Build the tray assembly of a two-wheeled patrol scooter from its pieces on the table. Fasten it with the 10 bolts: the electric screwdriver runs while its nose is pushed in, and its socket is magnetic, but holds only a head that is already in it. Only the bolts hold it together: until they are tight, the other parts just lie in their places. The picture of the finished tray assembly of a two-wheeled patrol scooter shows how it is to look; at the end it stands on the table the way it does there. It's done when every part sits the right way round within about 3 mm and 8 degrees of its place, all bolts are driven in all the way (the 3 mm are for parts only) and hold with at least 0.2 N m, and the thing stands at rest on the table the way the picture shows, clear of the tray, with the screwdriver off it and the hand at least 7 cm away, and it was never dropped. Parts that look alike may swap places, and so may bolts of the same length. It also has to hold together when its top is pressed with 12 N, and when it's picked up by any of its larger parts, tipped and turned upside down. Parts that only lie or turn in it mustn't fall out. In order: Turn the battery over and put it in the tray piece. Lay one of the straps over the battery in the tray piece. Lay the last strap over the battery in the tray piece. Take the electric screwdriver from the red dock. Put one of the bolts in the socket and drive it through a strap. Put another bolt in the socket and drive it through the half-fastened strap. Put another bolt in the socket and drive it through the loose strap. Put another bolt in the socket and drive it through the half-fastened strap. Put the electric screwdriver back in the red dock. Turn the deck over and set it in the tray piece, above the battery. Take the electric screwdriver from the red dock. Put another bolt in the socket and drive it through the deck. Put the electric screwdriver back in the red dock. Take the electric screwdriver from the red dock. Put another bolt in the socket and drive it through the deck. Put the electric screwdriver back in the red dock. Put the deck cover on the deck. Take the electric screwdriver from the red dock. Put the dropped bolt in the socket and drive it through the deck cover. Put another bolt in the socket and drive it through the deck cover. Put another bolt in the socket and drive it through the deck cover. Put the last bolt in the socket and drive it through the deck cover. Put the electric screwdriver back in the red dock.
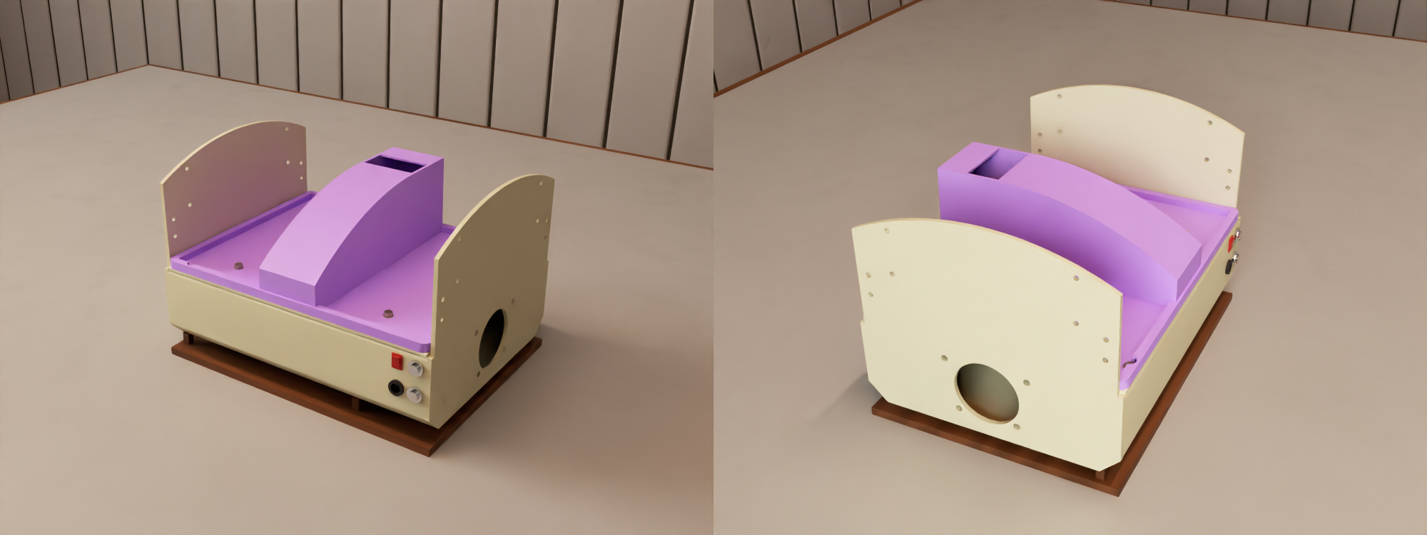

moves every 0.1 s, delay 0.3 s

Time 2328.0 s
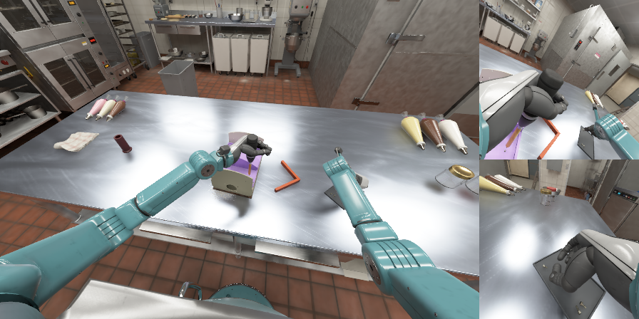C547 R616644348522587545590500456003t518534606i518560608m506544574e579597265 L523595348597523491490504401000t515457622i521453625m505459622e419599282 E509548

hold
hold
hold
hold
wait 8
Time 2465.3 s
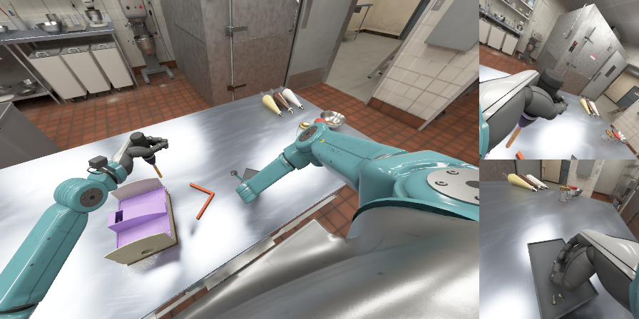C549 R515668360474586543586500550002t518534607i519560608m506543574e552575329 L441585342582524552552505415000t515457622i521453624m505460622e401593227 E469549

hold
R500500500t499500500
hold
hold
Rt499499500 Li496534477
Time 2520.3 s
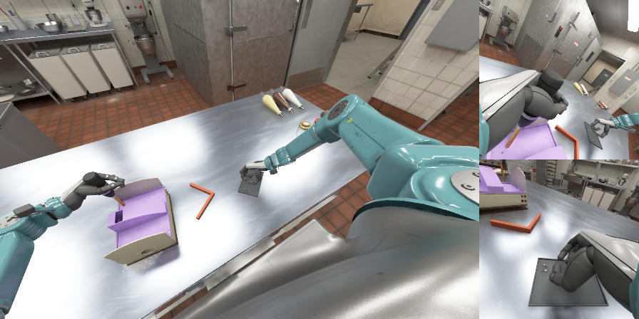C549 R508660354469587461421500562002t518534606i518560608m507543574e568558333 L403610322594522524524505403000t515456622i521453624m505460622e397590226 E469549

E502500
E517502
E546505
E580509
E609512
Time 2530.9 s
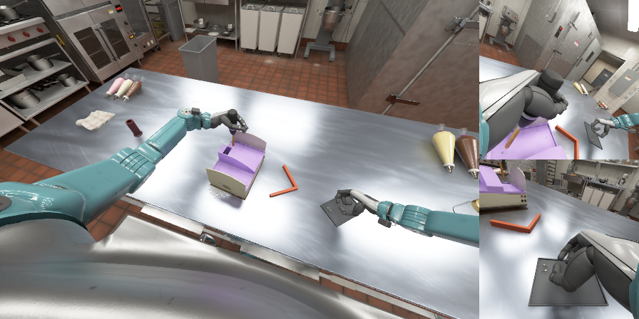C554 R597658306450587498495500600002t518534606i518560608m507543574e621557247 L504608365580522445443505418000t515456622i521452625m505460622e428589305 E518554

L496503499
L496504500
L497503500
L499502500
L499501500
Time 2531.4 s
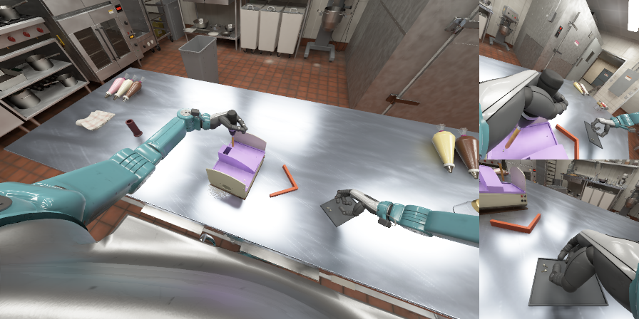C554 R597658306450587498495500600002t518534606i518560608m507543574e621557247 L503609364580522445443505418000t515456622i521452625m505460622e428589305 E518554

L500500501
L500500501
L500501501
hold
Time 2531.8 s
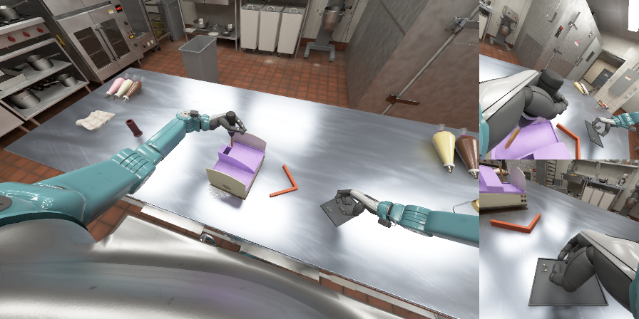C554 R597658306450587498495500600002t518534606i518560608m507543574e621557247 L503610364580522445443505418000t515456622i521452625m505460622e428589305 E518554

L500501501
hold
L500499500
hold
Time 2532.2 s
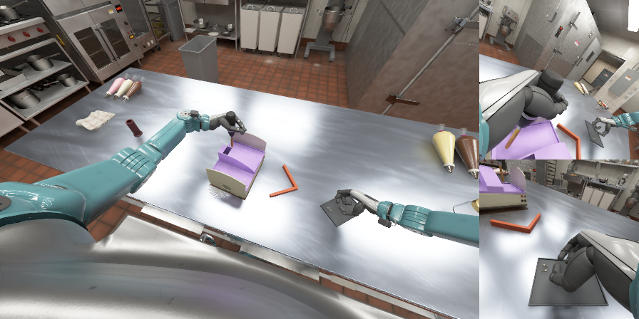C554 R597658306450587498495500600002t518534606i518560608m507543574e621557247 L503610365580522445442505418000t515456622i521452625m505460622e429589306 E518554

hold
hold
hold
hold
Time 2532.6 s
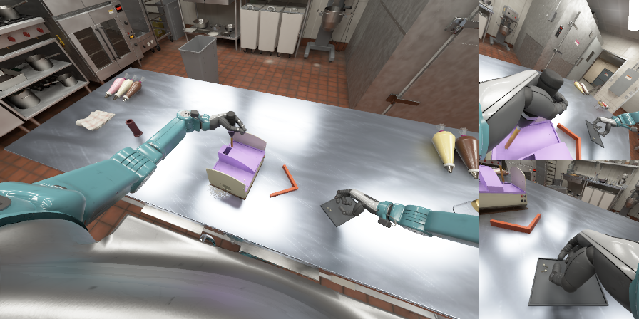C554 R597658306450587498495500600002t518534606i518560608m507543574e621557247 L503610365580523445442505418000t515456622i521452625m505460622e429588306 E518554

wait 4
L499498500
L500498500
L501499499
hold
hold
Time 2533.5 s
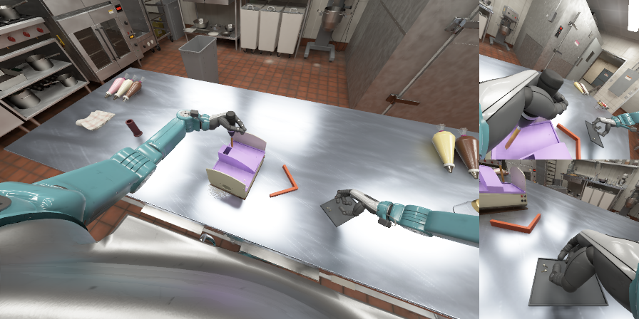C554 R597658306450587498495500600002t518534606i518560608m507543574e621557247 L503610365580522445443505418000t515456622i521452625m505460622e429588306 E518554

L500501500
hold
L500501501
L500499500
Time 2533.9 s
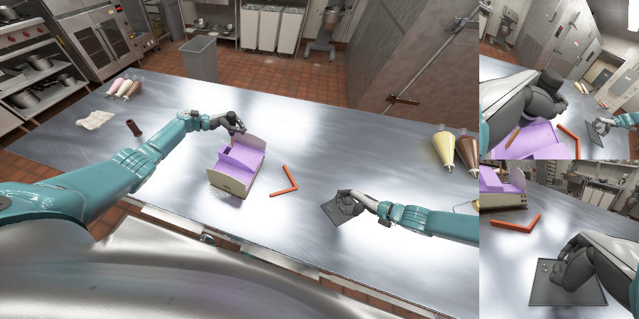C554 R597658306450587498495500600002t518534606i518560608m507543574e621557247 L503610365580523445443505418000t515456622i521453625m505460622e429589305 E518554

hold
hold
hold
hold
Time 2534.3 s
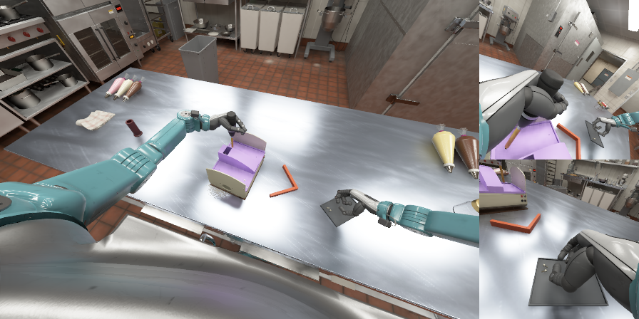C554 R597658306450587498495500600002t518534606i518560608m507543574e621557247 L503610365580523445442505418000t515456622i521453625m505460622e429589305 E518554

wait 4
L500499500
L501498500
hold
hold
L500500499
hold
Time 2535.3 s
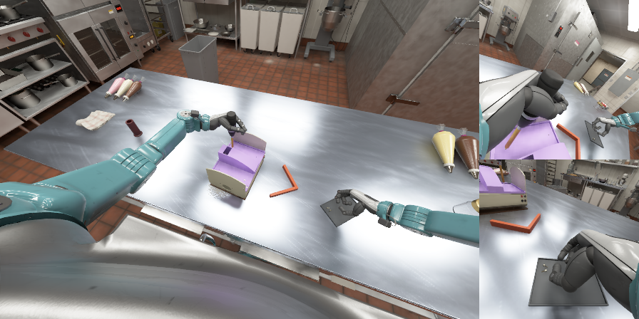C554 R597658306450587498495500600002t518534606i518560608m507543574e621557247 L503610365580522445443505418000t515456622i521453625m505460622e429589305 E518554

L500501500
hold
L500501500
L500501500
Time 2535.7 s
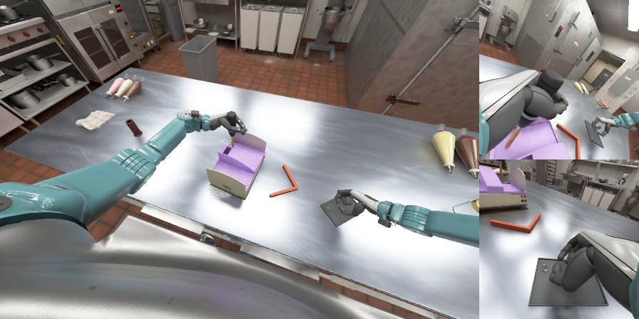C554 R597658306450587498495500600002t518534606i518560608m507543574e621557247 L503610364580523445443505418000t515456622i521453625m505460622e429589305 E518554

hold
L500500500
L500501500
L500503500
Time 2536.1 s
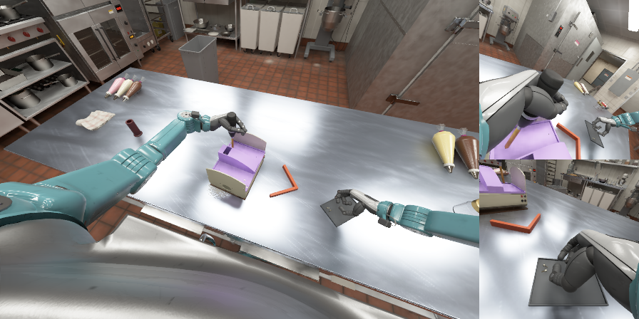C554 R597658306450587498495500600002t518534606i518560608m507543574e621557247 L503611364580522445443505418000t515456622i521453625m505460622e429589305 E518554

L500503500
L500502500
L500499500
hold
hold
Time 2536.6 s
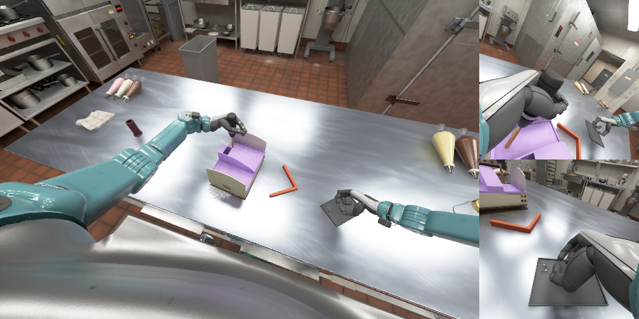C554 R597658306450587498495500600002t518534606i518560608m507543574e621557247 L503612364580522445442505418000t515456622i521453625m505460622e430589305 E518554

hold
hold
hold
hold
hold
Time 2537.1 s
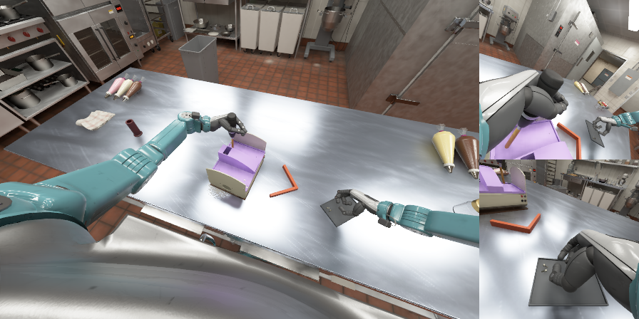C554 R597658306450587498495500600002t518534606i518560608m507543574e621557247 L503612364580522445443505418000t515456622i521453625m505460622e429589305 E518554

L500501500
L500504500
L500506500
L500507499500500500500
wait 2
L499505499499501500500
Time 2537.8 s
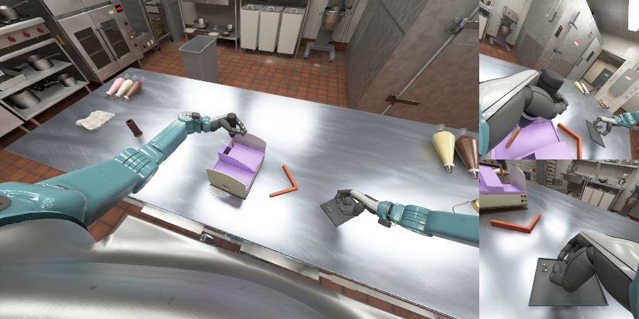C554 R597658306450587498495499600002t518534606i518560608m507543574e621557247 L503612365580523445443505418000t515456622i521453625m505460622e430589306 E518554

L499506499
hold
hold
L500505498
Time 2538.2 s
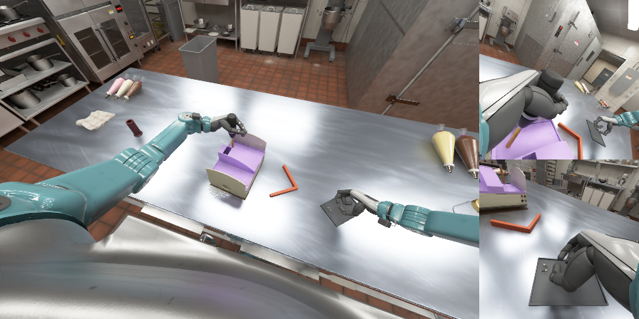C554 R597658306450587498495499600002t518534606i518560608m507543574e621557247 L503613365580523445442506418000t515456622i521453625m505460622e430589306 E518554

L500506498499501499500
hold
hold
hold
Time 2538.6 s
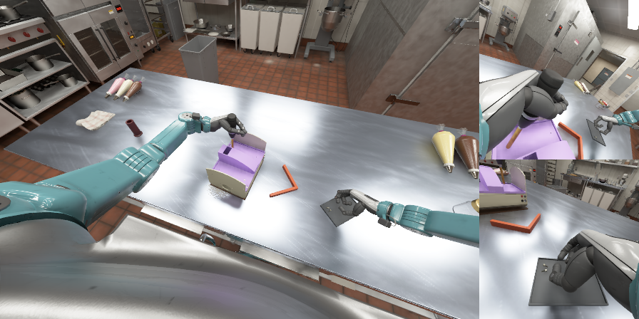C554 R597658306450587498495499600002t518534606i518560608m507543574e621557247 L503613365580524445442506419000t515456622i521453625m505460622e431589306 E518554

hold
L499505499
L499506498499501499500
hold
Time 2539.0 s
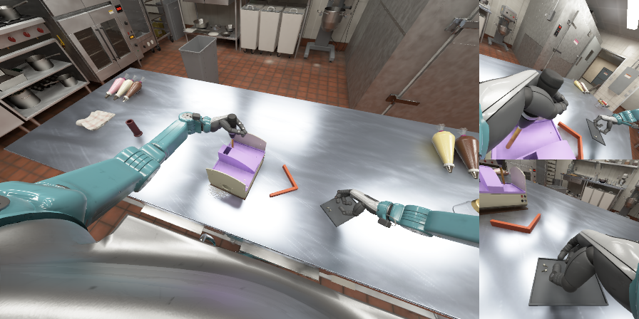C554 R597658306450587498495499600002t518534606i518560608m507543574e621557247 L503613365580524444441506419000t515456622i521453625m505460622e431588307 E518554

hold
hold
hold
hold
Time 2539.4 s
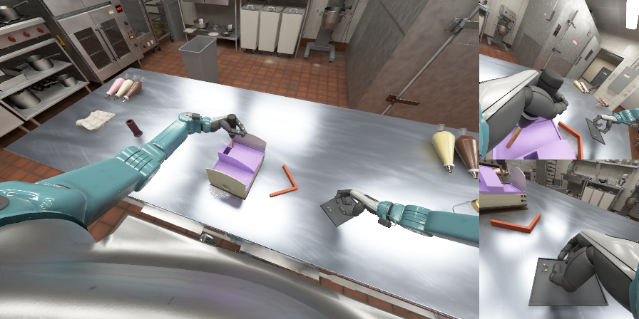C554 R597658306450587498495499600002t518534606i518560608m507543574e621557248 L503613365579524444441506420000t515456622i521453625m505460622e431588307 E518554

L500505499499501499500
hold
L500506499
L499506498
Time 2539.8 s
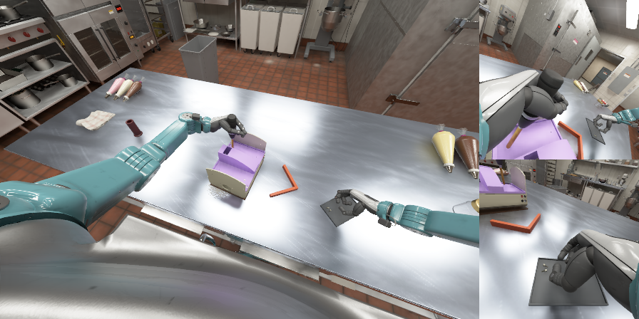C554 R597658306450587498495499600002t518534606i518560608m507543574e621557247 L503614365579524444441506420000t515456622i521453625m505460622e431588307 E518554

hold
L499505498498501499500
hold
L500506498
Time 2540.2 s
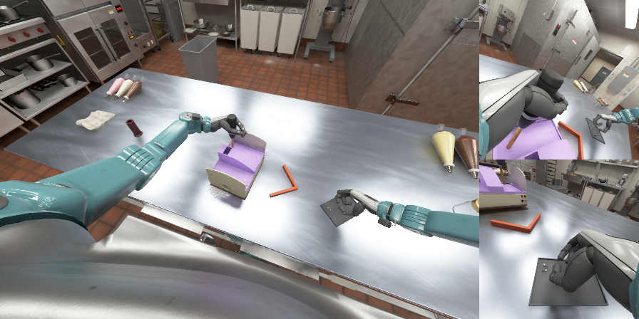C554 R597658306450587498495499600002t518534606i518560608m507543574e621557247 L503614365579524443440506420000t515456622i521453625m505460622e432588307 E518554

hold
L500506498499501500500
hold
hold
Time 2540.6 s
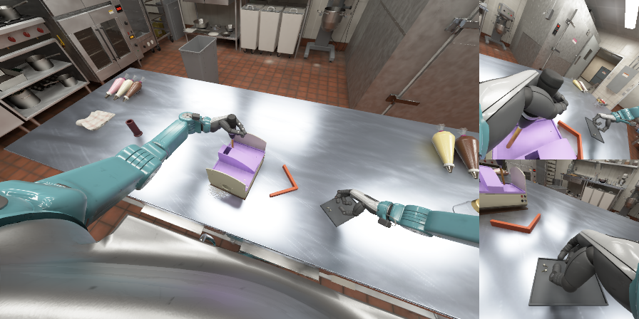C554 R597658306450587498495499600002t518534606i518560608m507543574e621557247 L503614364578523443440506420000t515456622i521453625m505460622e432588308 E518554

hold
hold
L500500500500500501500
hold
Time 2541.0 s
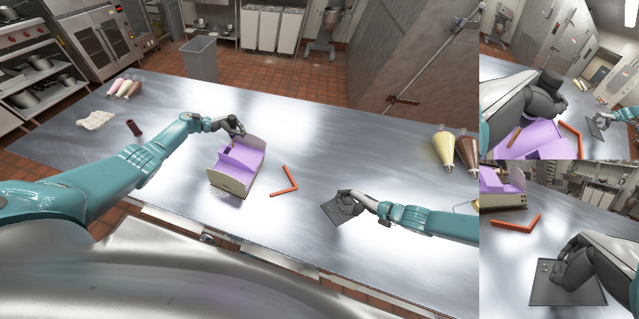C554 R597658306450587498495499600002t518534606i518560608m507543574e621557247 L503614364578524442439506421000t515456622i521453625m505460622e432587308 E518554

hold
hold
hold
hold
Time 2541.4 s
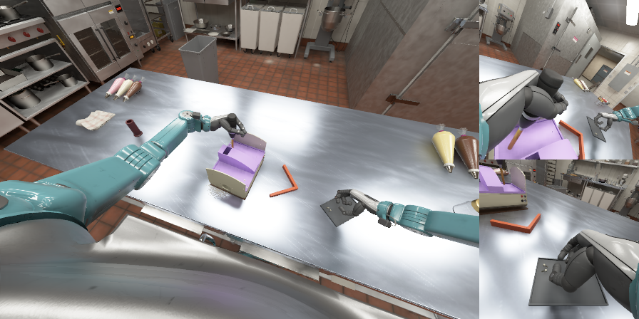C554 R597658306450587498495499600002t518534606i518560608m507543574e621557247 L503613365578526443440505420000t515456622i521453625m505460622e431587307 E518554

hold
L500501499
L500497499
L500494499
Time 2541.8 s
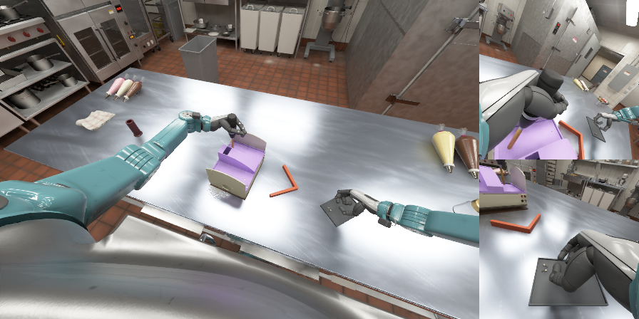C554 R597658306450587498495499600002t518534606i518560608m507543574e621557247 L503614365578525443440505420000t515456622i521453625m505460622e432587307 E518554

L501489500
L502486501
L502487502
L502490503
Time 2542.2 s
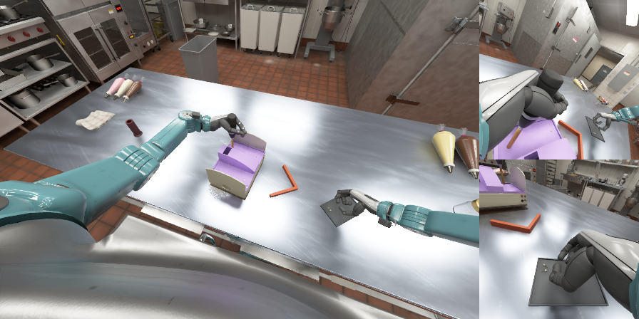C554 R597658306450587498495500600002t518534606i518560608m507543574e621556247 L503613364578525442440505420000t515456622i521453625m505460622e431588307 E518554

L501495502
hold
L500499499
hold
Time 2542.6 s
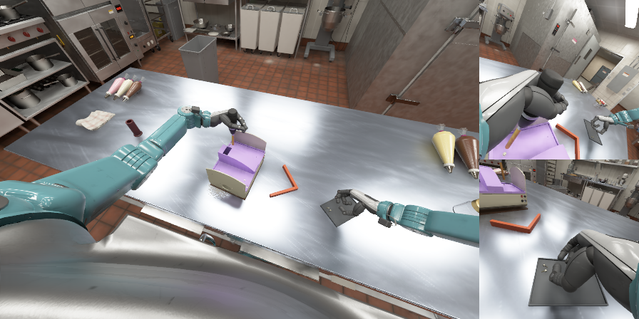C554 R597658306450587498495500600002t518534606i518560608m507543574e621556247 L504607365578524442440505420000t515456622i521453625m505460622e430587307 E518554

hold
hold
L500500500
hold
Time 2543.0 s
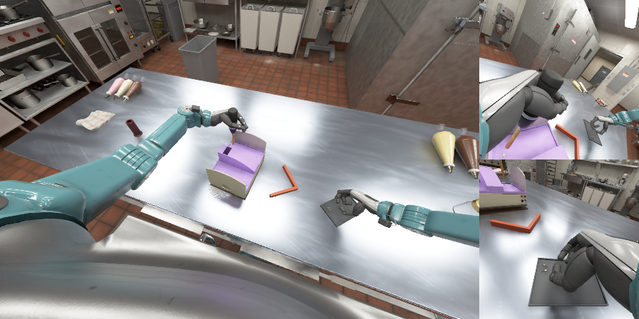C554 R597658306450587498495500600002t518534606i518560608m507543574e621556247 L504607365578524442440505420000t515456622i521453625m505460622e430587307 E518554

hold
hold
hold
hold
hold
hold
hold
hold
hold
hold
hold
hold
hold
hold
hold
hold
hold
hold
hold
hold
hold
hold
hold
hold
hold
hold
hold
hold
hold
hold
hold
hold
hold
hold
hold
hold
hold
hold
hold
hold
hold
hold
hold
hold
hold
hold
hold
hold
hold
hold
hold
hold
hold
hold
hold
hold
hold
hold
hold
hold
hold
hold
hold
hold
Lt513469482
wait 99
L498501499
L497502499500500499500
L496503498
L497504498500500499500
L497504499
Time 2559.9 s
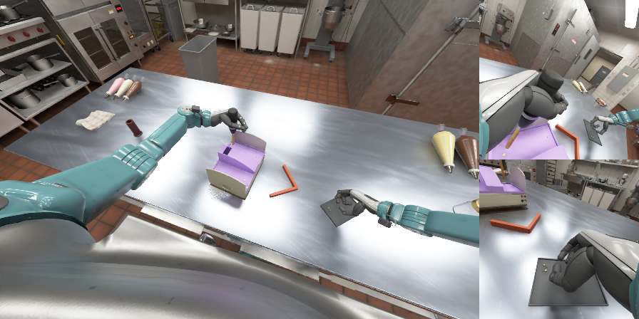C554 R597658306450587498495500600002t518534606i518560608m507543574e621557247 L504607365578524442440505420000t515456622i521453625m505460622e429587307 E518554

L498503499i496534477
L499502500
L500502500500501500500
L501502500
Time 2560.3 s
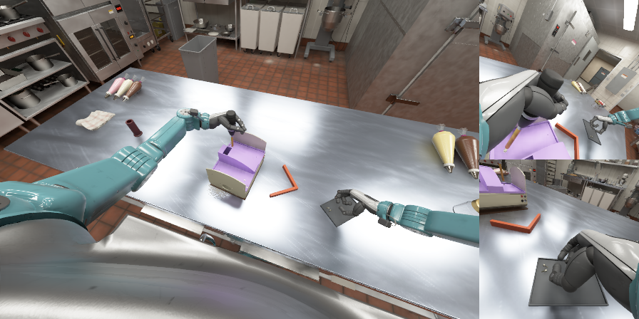C554 R597658306450587498495500600002t518534606i518560608m507543574e621557247 L503609364579523442440506420000t515456622i521453625m505460622e430588306 E518554

L500502500
L500502500
L500502500
L501502500
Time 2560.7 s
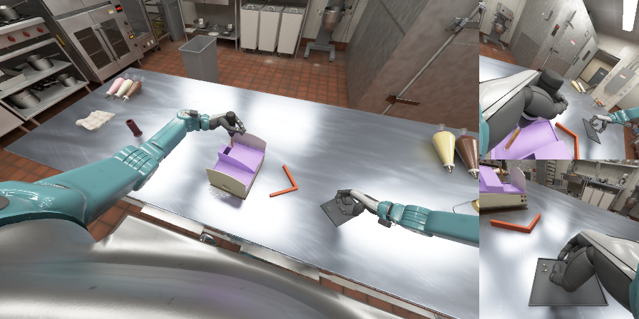C554 R597658306450587498495500600002t518534606i518560608m507543574e621557247 L502610364578522442439506421000t515456622i521452625m505460622e431588307 E518554

L501503500
L500503500
L499502501
L499502501
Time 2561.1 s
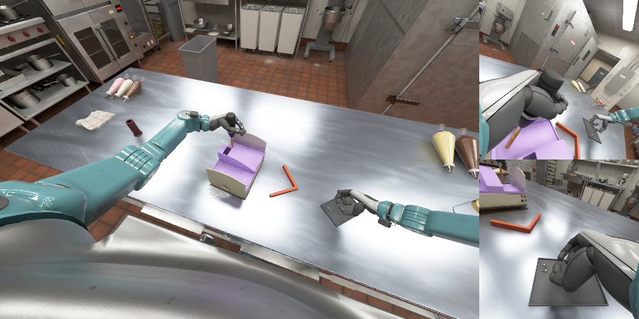C554 R597658306450587498495500600002t518534606i518560608m507543574e621557247 L502611364578522442439506421000t515456622i521452625m505460622e431588307 E518554

L500502500
L500502500t513470483
L500499500
hold
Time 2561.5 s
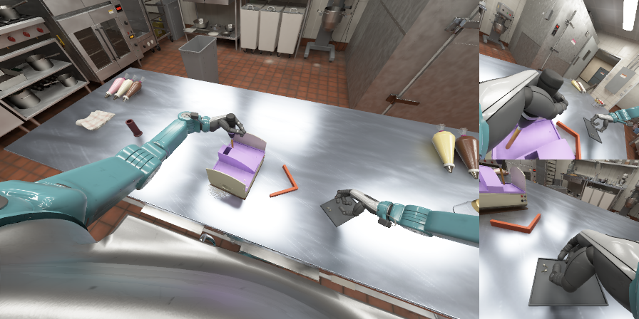C554 R597658306450587498495500600002t518534606i518560608m507543574e621557247 L502613364578522442439506421000t515456622i521452625m505460621e432587307 E518554

hold
hold
hold
hold
